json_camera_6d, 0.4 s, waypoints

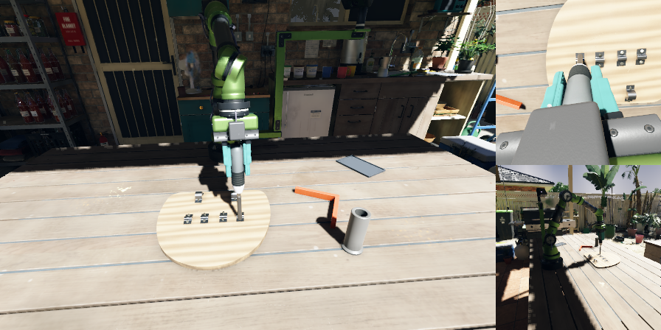R -24 11 525, 5 95 31, -99 9 -13, 32. Camera 422, -2 -88 -47
{"arm": {"position": [-0.024, 0.011, 0.525], "rotation": [0.152, 0.301, -0.941, -0.987, 0.090, -0.130], "gripper": 0.032}}

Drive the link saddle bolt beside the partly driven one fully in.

{"arm": {"position": [-0.023, 0.011, 0.527], "rotation": [0.154, 0.304, -0.940, -0.987, 0.095, -0.130], "gripper": 0.000}}
